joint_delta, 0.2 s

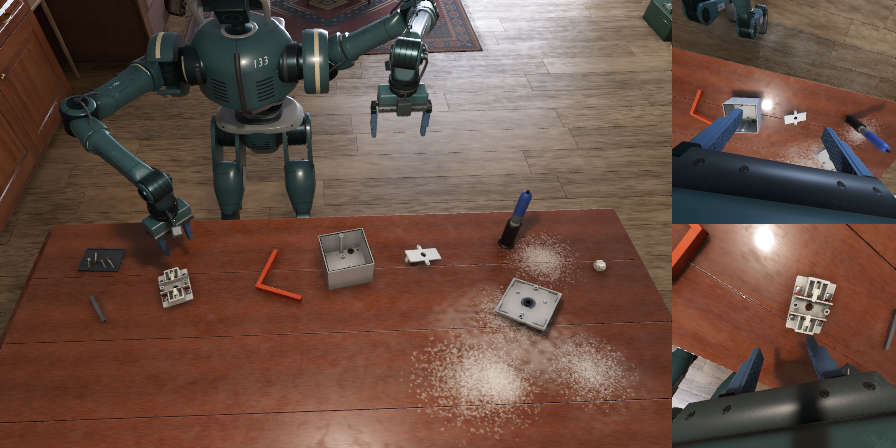R joints 98 31 -104 82 -82 81 5, 533 -162 125, 1 -1 -100, 70 -71 1, 61. L joints -10 122 25 96 123 -98 18, 385 412 357, 0 0 -100, 0 100 0, 110. Torso joints 331. Base. Camera 1318 234 1121, -64 1 -77, 3 100 -1

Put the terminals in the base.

R486508479465500477596496 L500503502496502497498500 T497
